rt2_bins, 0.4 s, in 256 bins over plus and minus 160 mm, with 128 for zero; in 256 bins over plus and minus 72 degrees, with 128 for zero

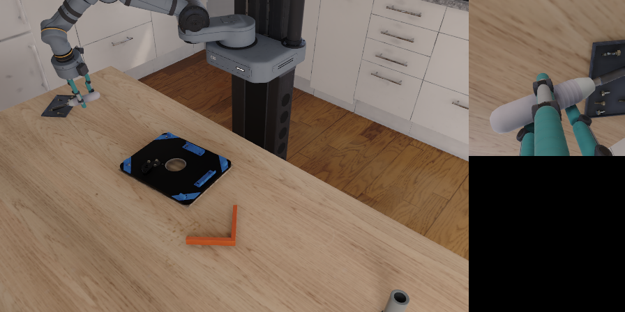R 514 -370 812, -18 -10 -98, 95 -26 -15, 45. Base. Camera 1132 963 1651, -57 -52 -64, -67 74 0

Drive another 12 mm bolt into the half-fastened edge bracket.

0 132 124 128 128 128 128 195 128 128 128
